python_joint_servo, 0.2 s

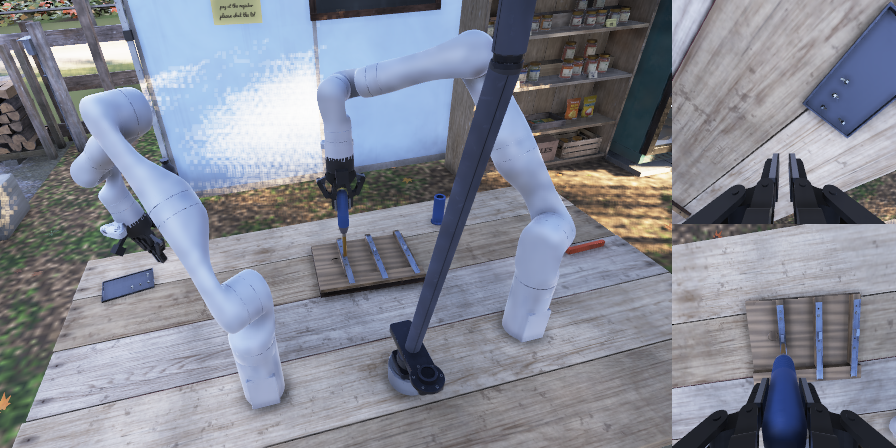R joints 32 34 -24 75 14 75 -65, 421 42 1001, -1 -1 -100, -15 -99 1, 32. L joints -35 44 3 82 -15 61 -92, 518 583 866, 5 -22 -97, 69 72 -13, 10. Camera -545 268 1596, 81 -17 -56, -24 -97 -5
right.servo_j([0.565, 0.597, -0.415, 1.303, 0.238, 1.304, -1.127])
right.gripper.move(0.032)
left.servo_j([-0.603, 0.764, 0.045, 1.431, -0.270, 1.060, -1.605])
left.gripper.move(0.010)

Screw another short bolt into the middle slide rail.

right.servo_j([0.565, 0.596, -0.415, 1.302, 0.237, 1.306, -1.127])
right.gripper.move(0.022)
left.servo_j([-0.571, 0.764, 0.115, 1.434, -0.287, 1.007, -1.843])
